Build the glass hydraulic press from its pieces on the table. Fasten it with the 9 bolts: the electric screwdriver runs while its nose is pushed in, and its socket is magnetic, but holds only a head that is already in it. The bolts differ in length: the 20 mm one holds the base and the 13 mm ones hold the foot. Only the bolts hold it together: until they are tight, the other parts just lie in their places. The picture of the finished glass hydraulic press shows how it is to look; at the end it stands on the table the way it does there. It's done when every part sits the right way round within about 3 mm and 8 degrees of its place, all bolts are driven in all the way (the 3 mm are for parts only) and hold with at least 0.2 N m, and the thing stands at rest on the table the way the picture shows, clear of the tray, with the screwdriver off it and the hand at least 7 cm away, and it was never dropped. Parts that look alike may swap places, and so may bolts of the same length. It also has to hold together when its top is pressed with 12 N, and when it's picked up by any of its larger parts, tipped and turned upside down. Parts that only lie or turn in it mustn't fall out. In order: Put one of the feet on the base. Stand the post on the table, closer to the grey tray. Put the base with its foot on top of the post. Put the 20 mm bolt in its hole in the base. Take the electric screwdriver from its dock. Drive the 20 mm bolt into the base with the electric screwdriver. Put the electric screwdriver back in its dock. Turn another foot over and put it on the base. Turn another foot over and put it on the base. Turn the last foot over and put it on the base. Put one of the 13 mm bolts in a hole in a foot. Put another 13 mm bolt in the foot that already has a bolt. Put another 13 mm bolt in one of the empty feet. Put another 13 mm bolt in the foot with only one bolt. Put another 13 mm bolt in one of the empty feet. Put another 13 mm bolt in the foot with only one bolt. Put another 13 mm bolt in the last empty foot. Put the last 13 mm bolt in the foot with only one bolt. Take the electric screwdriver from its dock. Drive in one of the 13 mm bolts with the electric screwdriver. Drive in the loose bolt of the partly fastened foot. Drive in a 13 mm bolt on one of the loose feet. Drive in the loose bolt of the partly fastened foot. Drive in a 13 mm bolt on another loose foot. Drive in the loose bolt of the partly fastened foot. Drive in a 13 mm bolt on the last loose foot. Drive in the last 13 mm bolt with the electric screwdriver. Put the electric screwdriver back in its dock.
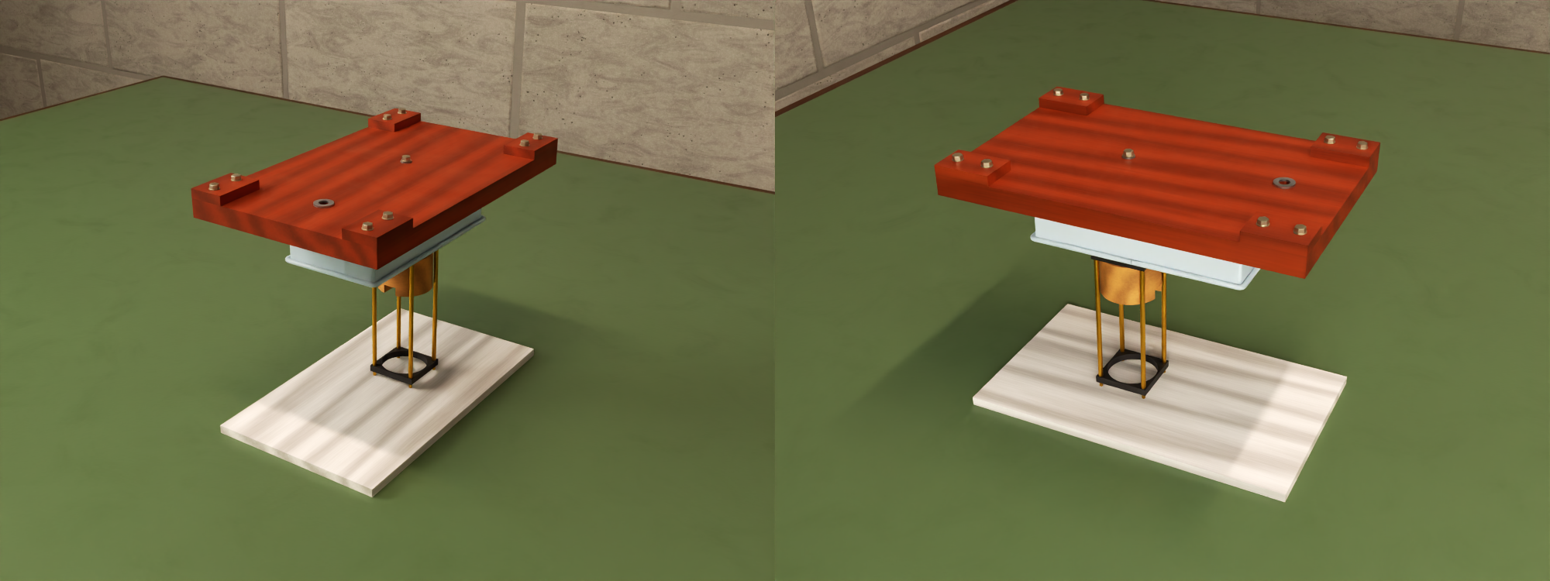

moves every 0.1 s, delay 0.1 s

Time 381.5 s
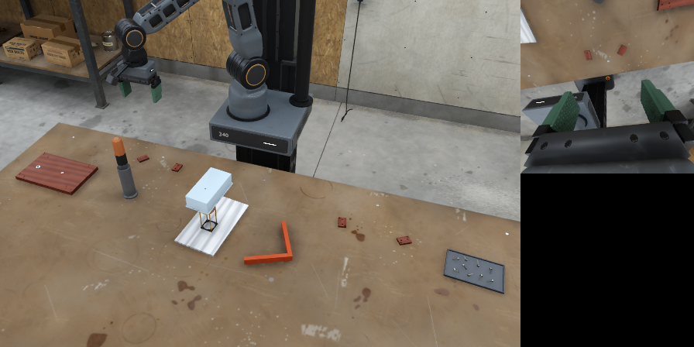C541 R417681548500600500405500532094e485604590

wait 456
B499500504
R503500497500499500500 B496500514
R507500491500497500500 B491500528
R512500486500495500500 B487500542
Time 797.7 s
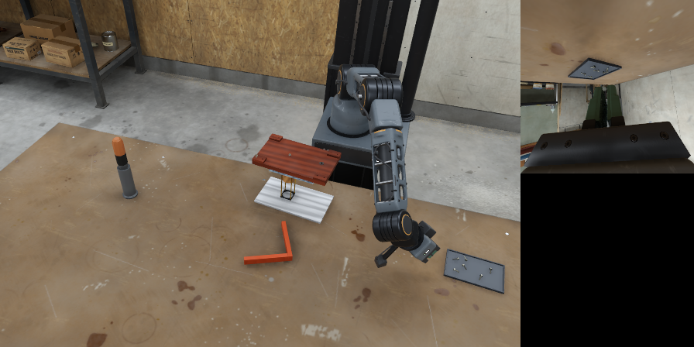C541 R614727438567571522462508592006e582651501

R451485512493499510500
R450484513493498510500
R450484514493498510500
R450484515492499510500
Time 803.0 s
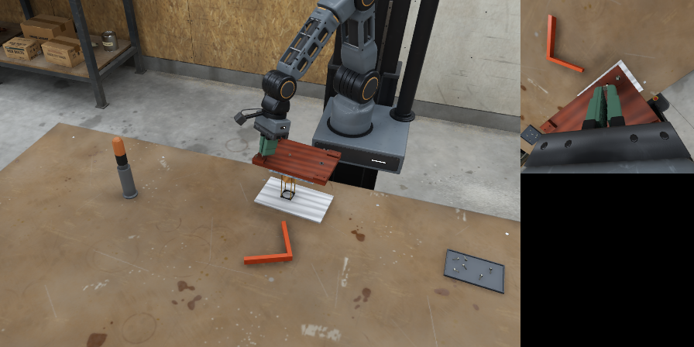C541 R511700503484596475443511581006e571605562

R501505500
R500505500
R500504500
hold
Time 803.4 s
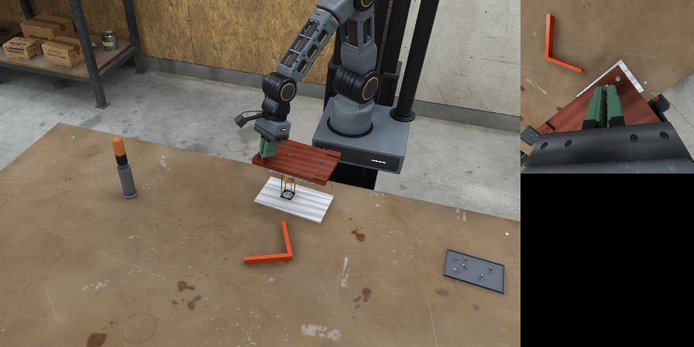C541 R511702503484596475443511581006e571605561

hold
R500500500
hold
hold
R500502500
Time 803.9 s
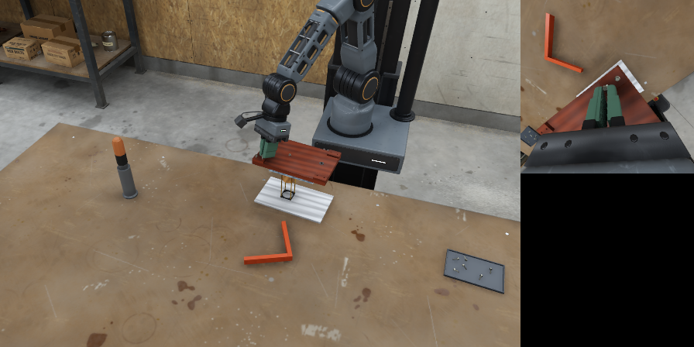C541 R511702503484596475443511581006e570605561

R500503500500500500514
R500502500500500500505
hold
hold
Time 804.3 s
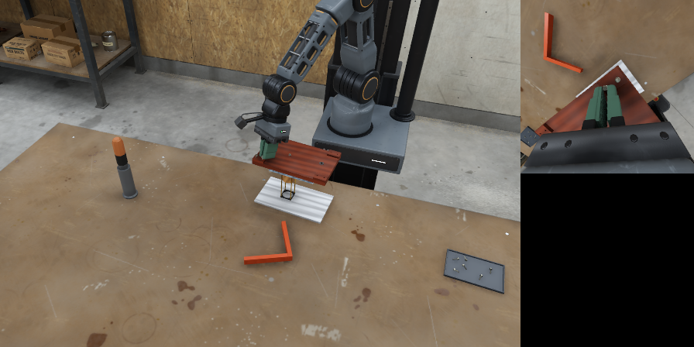C541 R511703503484596475443511581006e570605561

hold
hold
hold
hold
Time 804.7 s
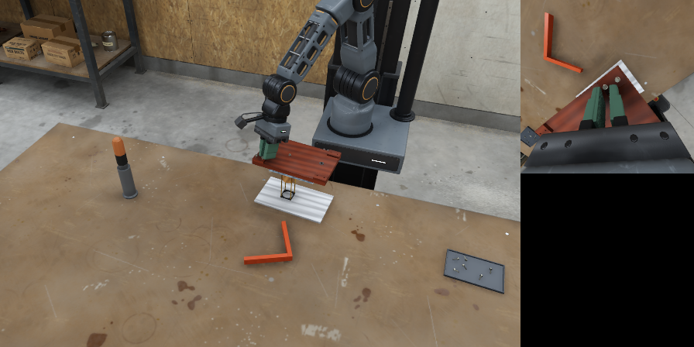C541 R511703503484596475443511581011e570605561

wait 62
R500499500
R500497500
R500493500
R500489500
R503487496500500499500
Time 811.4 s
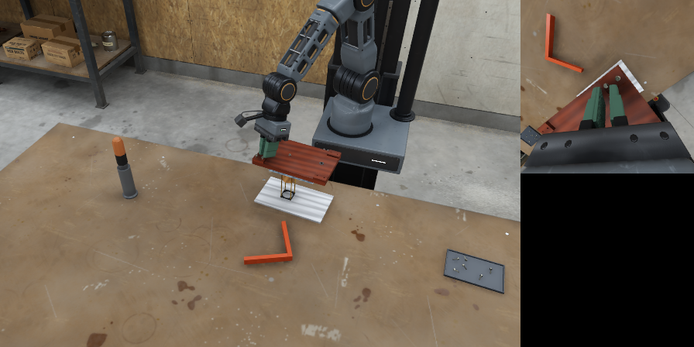C541 R511701503484596475443511581011e571605561

R509487487500500498500
R514488477500501497503
R518492470500501495500
R521497465500502494500
